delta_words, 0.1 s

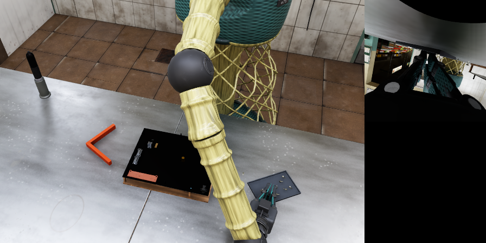R 276 968 599, 42 29 86, -90 0 44, 6. Base. Camera 1762, 0 73 69, 100 0 0

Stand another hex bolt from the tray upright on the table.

R up 9 close 2
